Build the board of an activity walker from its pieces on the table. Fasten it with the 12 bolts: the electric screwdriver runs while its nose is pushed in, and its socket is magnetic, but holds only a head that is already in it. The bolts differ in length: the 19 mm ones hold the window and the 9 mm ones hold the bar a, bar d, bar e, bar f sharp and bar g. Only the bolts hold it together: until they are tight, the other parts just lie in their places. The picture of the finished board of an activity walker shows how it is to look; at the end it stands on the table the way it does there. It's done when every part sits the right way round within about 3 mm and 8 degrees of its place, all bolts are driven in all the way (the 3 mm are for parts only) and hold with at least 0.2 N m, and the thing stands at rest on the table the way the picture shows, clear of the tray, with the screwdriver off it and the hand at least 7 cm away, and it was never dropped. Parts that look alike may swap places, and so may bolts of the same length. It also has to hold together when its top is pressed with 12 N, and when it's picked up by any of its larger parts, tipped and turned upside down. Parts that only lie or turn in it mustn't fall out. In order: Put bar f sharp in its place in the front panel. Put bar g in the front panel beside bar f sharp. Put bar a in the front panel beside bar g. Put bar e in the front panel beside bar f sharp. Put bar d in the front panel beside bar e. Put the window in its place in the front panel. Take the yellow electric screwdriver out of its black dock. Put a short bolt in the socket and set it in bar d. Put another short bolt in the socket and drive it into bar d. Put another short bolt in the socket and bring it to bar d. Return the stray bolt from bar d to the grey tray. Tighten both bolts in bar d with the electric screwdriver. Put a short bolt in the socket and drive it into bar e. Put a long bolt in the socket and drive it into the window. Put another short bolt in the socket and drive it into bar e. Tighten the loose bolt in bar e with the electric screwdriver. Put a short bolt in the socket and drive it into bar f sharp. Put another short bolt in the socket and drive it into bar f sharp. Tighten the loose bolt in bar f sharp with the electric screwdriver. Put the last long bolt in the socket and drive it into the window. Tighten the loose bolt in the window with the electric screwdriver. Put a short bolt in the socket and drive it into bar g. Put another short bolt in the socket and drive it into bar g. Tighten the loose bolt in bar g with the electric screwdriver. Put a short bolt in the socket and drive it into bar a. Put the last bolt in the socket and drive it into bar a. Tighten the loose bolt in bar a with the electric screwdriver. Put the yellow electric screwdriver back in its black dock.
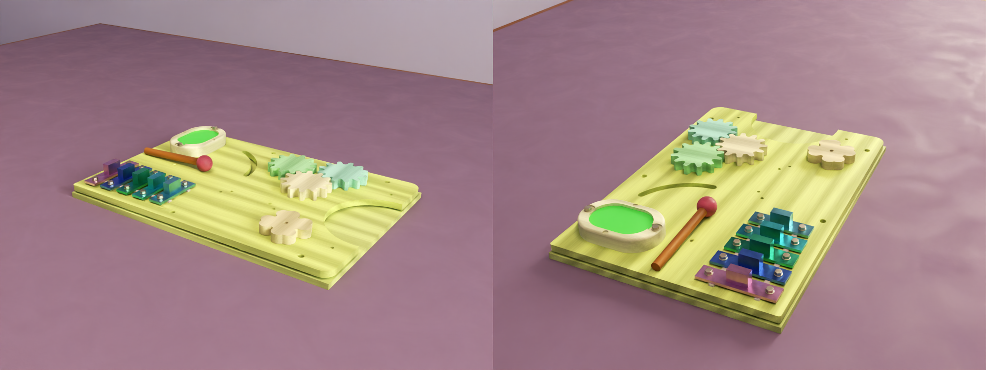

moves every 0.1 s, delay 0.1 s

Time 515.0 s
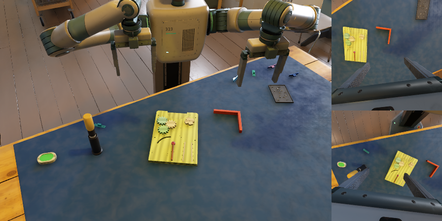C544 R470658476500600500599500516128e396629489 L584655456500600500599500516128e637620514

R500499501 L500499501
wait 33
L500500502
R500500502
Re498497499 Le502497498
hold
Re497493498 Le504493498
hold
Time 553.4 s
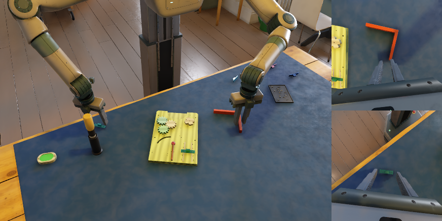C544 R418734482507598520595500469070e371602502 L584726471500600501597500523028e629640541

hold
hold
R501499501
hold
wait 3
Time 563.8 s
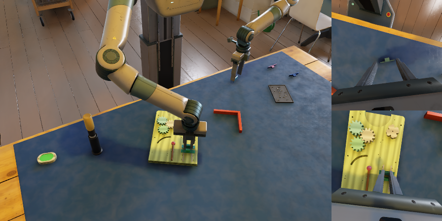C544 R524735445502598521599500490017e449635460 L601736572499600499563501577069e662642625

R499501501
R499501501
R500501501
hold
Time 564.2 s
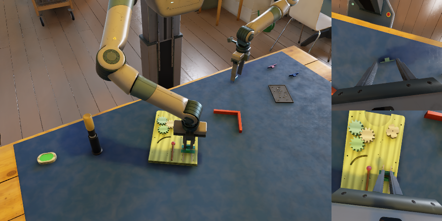C544 R524736445502598521599500489017e449635460 L601736572499600499563501577069e662642625

R499500501
R499499501
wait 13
R500498501
R499497501
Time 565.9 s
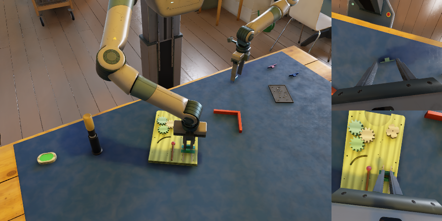C544 R524736445502598521599500490017e449635461 L601736572499600499563501577069e662642625

R499497500
R498498499
R498500499
hold
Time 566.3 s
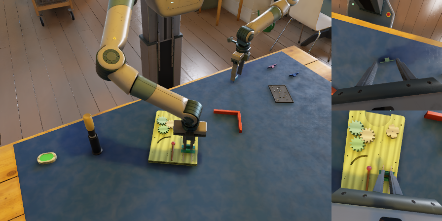C544 R524735445502598521599500490017e449635460 L601736572499600499563501577069e662642625

hold
R500500501
R500500501
R500501501
hold
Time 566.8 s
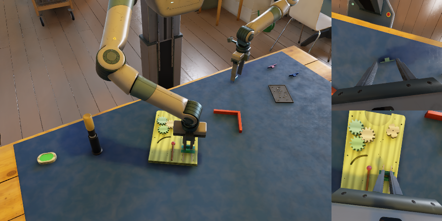C544 R524736445502598521599500489017e449635461 L601736572499600499563501577069e662642625

R499501501
hold
R499499501
hold
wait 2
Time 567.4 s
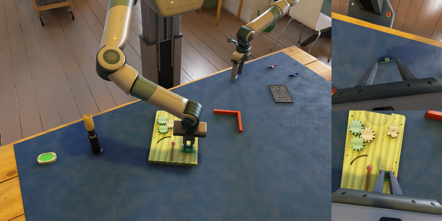C544 R524736445502598521599500490017e449635461 L601736572499600499563501577069e662642625

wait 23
L500501501500499500500
L500503501500498500500
L501505502500497500500
L500506502500497499500
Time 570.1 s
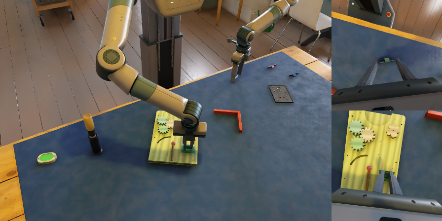C544 R524736445502598521599500490017e449635461 L601737572499600499562501578069e662642625

L500507502500497499500
L500507502
L500507501
L500507500500499500500
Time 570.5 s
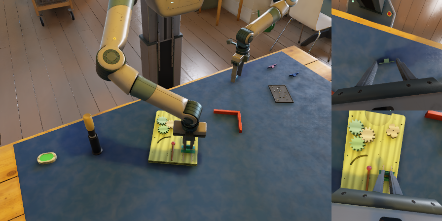C544 R524736445502598521599500490017e449635461 L601739572500600500560500580069e661643625

L499506500
hold
L499502501
hold
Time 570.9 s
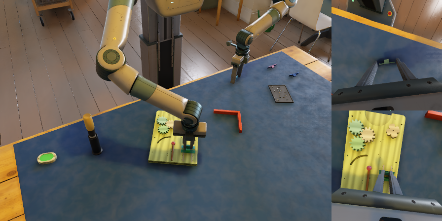C544 R524736445502598521599500490017e449635461 L601741572500600500559500580069e661644625

L500500501500500500460
L500499501500500500460
L500499500500500500490
L499499500500500500490
L499499500500500500490
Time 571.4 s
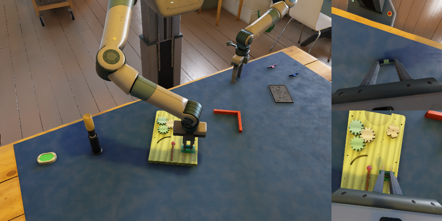C544 R524736445502598521599500490017e449635461 L601741572500600500559500580055e661644625

hold
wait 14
R500499500500500500514
R500499500500500500511
hold
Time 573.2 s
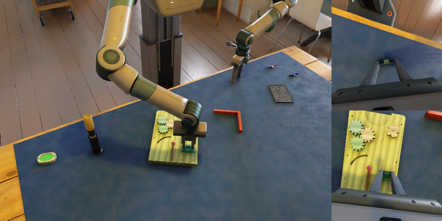C544 R524736445502598521599500490031e449635461 L601741572500600500559500580055e661644625

R499495501 L500495501
R499489502 L500489501
R502476506501503499500 L499478497499499501500
R508464511502507497500 L496466491498496504500
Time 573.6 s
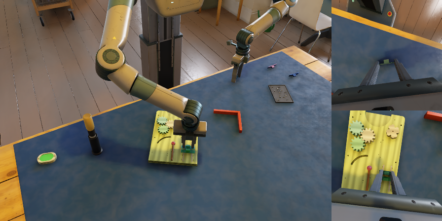C544 R524734445502598521599500490028e449635460 L601739572500600500559500581055e661644625

R519456521504516495500 L490463476496491509500
R530454532506524492500 L484466459494484516500
R540455541508531490500 L478474444492479521500e506491490
R545456545510534489500 L475480434492476525500
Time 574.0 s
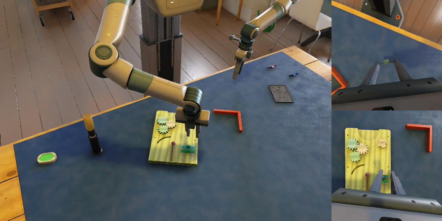C544 R530721452512597523596495472028e444631459 L598729564489599495549510586055e663640625

R547458547513535489500 L474484431493475527500
R547458546515535488500 L474485430494475529500
R546459547517534488500 L474485432495476530500
R545460547518533489500 L474485432496477531500
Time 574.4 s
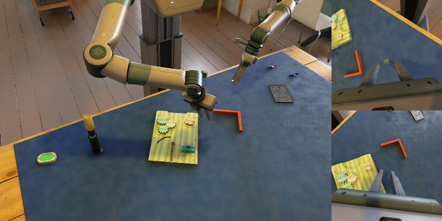C544 R546707466534590527577490436028e440631460 L590724542464592482519526595055e663640621

R543466544518529490500e501511505 L475483432498478531500
R540475540516525492500 L476482431500479532500
R533488530512517494500 L477481431502480532500
R524500521508510496500 L477481432503481533500
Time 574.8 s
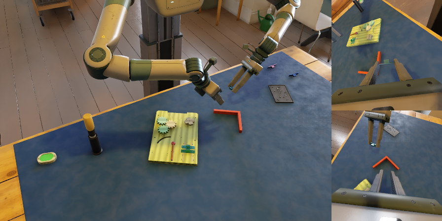C544 R559697480551581529552498414028e439635462 L582718520441575470486527595055e661645614

R514505511 L476481434504483533500
L474481436505485533500
L475481442505487530500
L477480449504490525500
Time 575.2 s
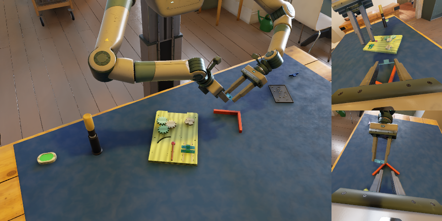C544 R564698483555578530547501412028e442638463 L574713499423551461462512592055e654655605

L481481463503493517500
L485482476502496510500
L490487488
hold
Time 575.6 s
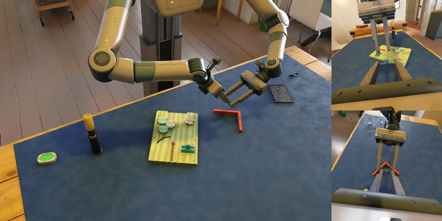C544 R564698483555578530547501412028e442639463 L568707487418537457454500589055e646663597

hold
hold
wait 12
R500501502
R502503503499500500500
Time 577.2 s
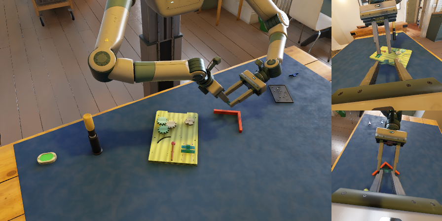C544 R564698483555578530547501412028e442639463 L568706486418537457453500588055e646663595

R503505504
R503506504
R503506504
R502505504499500500500
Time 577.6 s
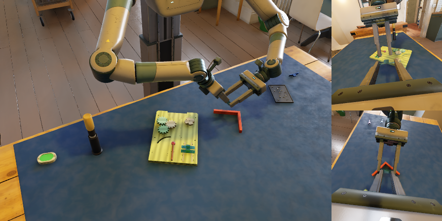C544 R565700484555578529547500412028e443640464 L568706486418537457453500588055e646663595

R503505503
R503505503
R503506503
R504506504
